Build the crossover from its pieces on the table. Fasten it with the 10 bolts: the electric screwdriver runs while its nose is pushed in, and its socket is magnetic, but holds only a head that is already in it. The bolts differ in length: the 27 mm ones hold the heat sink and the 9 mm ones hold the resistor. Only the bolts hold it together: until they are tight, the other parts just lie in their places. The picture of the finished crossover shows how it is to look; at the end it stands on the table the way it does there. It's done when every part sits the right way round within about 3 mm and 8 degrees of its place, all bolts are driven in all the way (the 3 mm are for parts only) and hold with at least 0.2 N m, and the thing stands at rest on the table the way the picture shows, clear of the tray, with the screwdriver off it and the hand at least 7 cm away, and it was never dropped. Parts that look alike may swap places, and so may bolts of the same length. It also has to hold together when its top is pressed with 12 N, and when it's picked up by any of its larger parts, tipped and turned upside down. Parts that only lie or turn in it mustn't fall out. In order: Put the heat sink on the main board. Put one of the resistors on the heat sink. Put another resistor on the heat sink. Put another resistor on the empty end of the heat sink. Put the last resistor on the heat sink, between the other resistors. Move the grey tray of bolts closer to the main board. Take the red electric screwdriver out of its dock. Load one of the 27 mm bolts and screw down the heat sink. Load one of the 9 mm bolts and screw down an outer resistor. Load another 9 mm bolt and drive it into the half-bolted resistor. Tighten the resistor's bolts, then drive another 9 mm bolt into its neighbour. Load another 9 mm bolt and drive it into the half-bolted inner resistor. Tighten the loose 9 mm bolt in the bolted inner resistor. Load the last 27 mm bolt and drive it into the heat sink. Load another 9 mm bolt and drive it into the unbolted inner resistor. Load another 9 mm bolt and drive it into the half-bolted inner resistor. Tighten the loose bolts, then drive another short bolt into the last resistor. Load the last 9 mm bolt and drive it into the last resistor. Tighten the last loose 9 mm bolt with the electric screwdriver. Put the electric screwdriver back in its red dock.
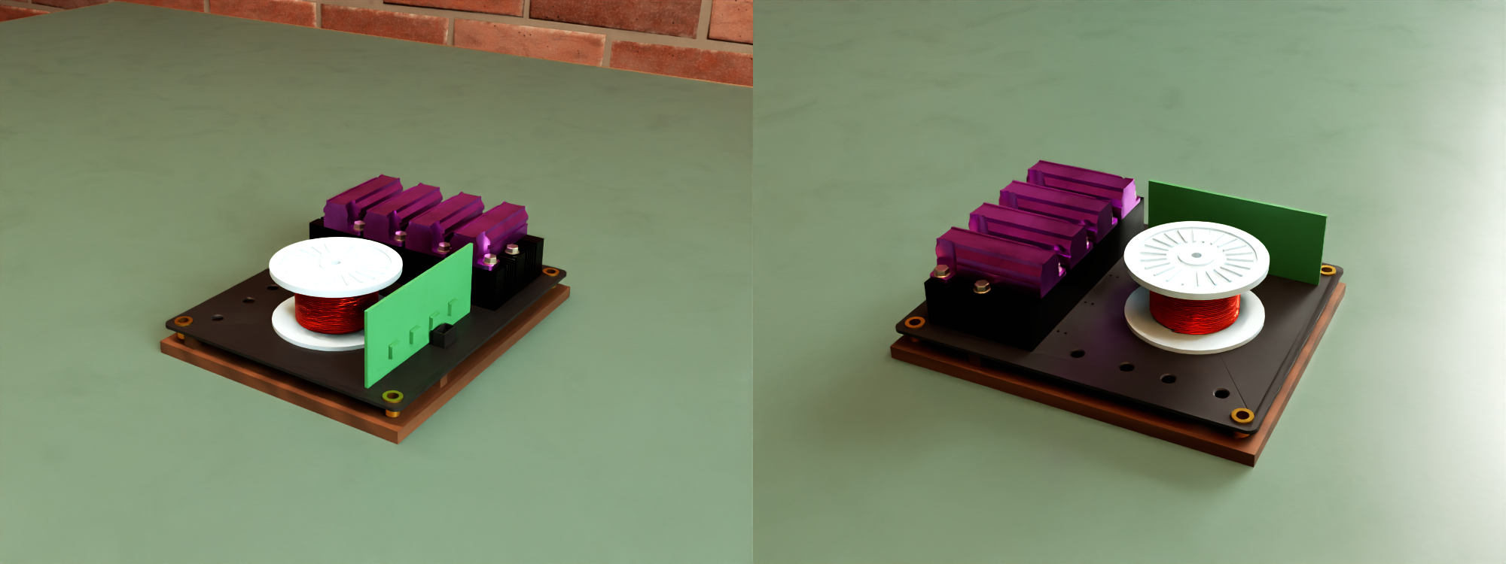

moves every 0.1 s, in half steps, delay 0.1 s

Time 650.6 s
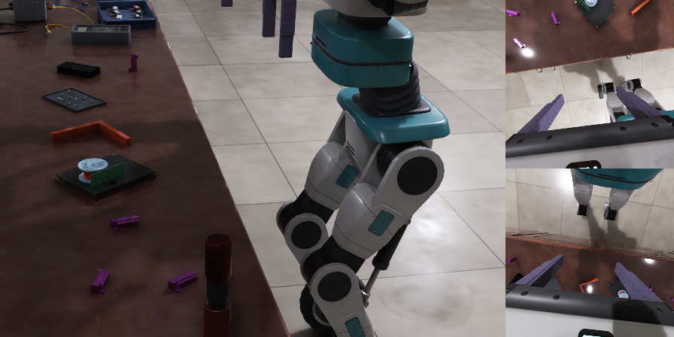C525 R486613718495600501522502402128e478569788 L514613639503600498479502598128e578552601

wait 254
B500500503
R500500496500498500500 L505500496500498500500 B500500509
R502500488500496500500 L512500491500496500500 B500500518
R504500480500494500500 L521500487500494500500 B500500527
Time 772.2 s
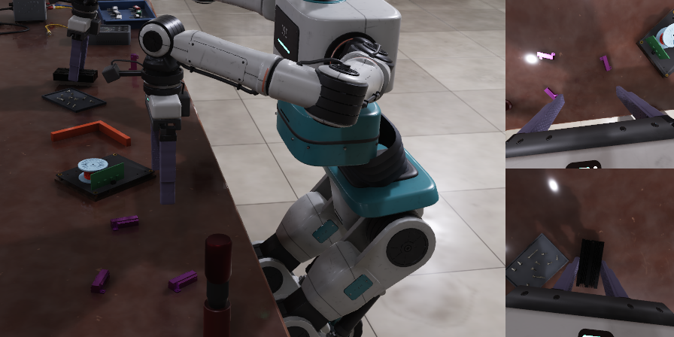C525 R382685789487599499505501600050e471621795 L464660579502600498479503598128e533610555

R526450432505460496500
R534462409504452493500
R538470402504448493500
R538474398502448492500
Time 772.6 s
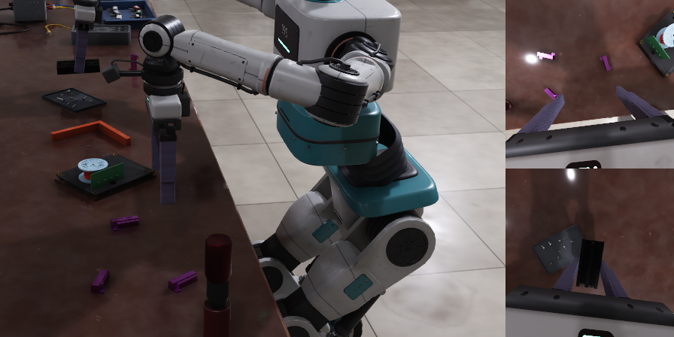C525 R388675773491600500473498596050e471616795 L464660579502600498479503598128e533609555

R536478397501450494500
R536480397501452494500
R537482399501452494500e483484472
R535484398500452496500
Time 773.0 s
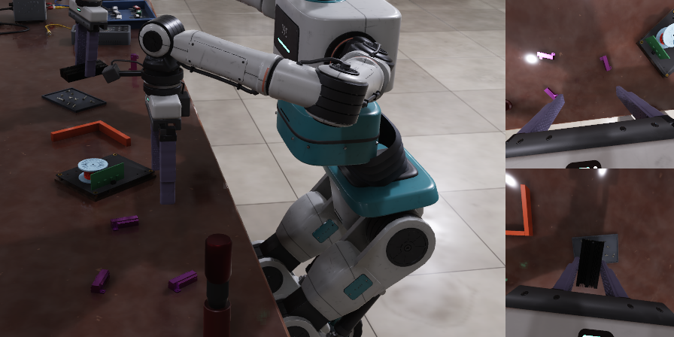C525 R397671749496600499439498579050e469614792 L464660579502600498479503598128e533609555

R535486398500452496500
R534488400500452496500
R535490398498454495500
R535490396497454496500
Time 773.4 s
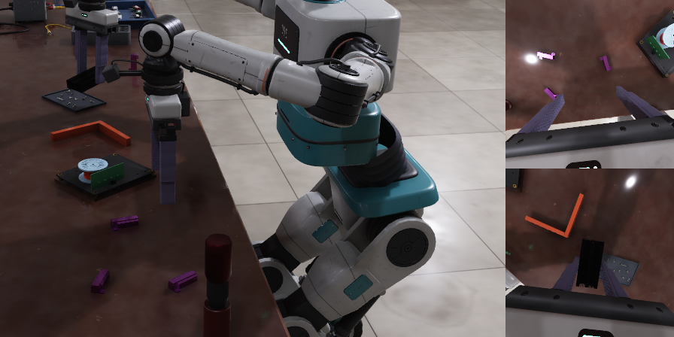C525 R406668723500600499412501548050e463611781 L464660579502600498479503598128e533609555

R536488394497452496500
R536490397497452496500
R535492398496452498500e482490438
R535496398496452498500
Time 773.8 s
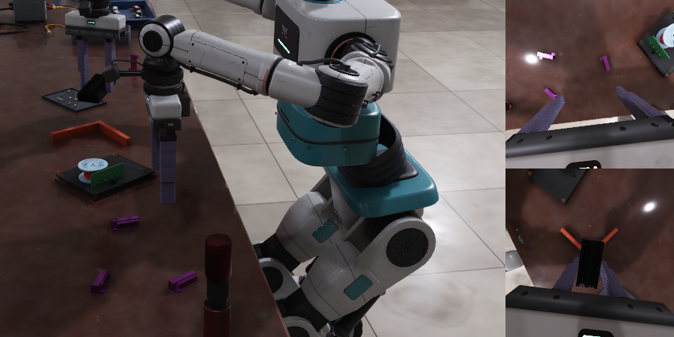C525 R414666703503600498401503517050e459610771 L464660579502600498479503598128e533609555

R536494397495452497500
R536494397495452497500
R537500399494452499500
R537504399494452499500
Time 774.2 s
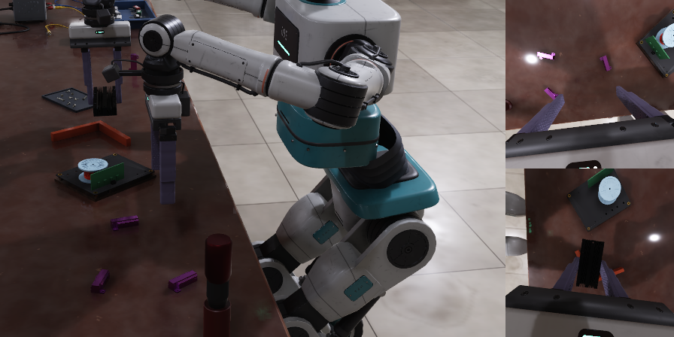C525 R425666677506600497403505474050e455610751 L464660579502600498479503598128e533610555

R536504397494452499500
R536506397491450500500
R537512399491448500500
R531524414491452500500
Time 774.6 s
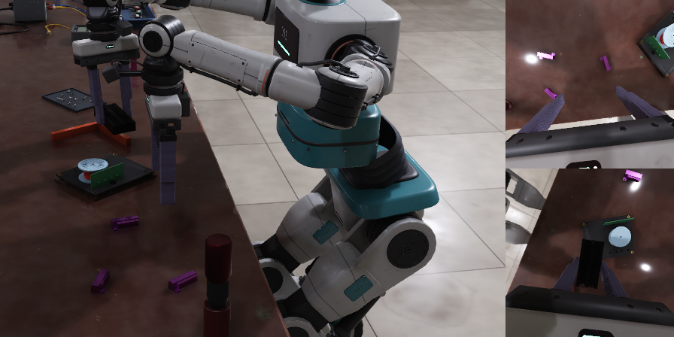C525 R434667655510599495421504439050e456612731 L464660579502600498479503598128e533610555

R522538439493462501500
R509542466495474502500
R502534488
R499520497
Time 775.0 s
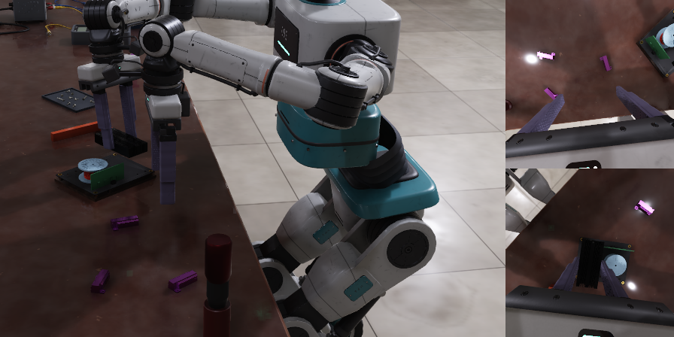C525 R437675647511599493435502424050e457616724 L464660579502600498479503598128e533610555

hold
hold
hold
hold
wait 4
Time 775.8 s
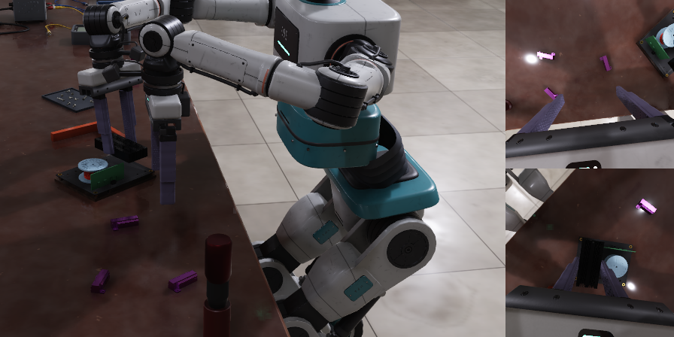C525 R437677646511599493435502424050e457617724 L464660579502600498479502598128e533610555

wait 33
R499500502
R501504503498500499500
R501508503
R501514503498500499500
R502522501
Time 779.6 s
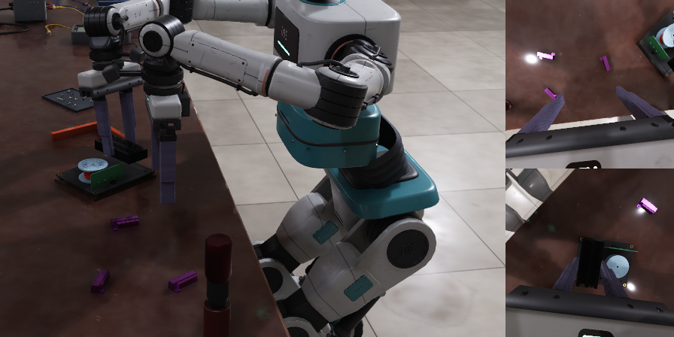C525 R437678647511599492435501424050e457618725 L464660579502600498479502598128e533610555

R501526498
R500524500
R500520500
R500516500
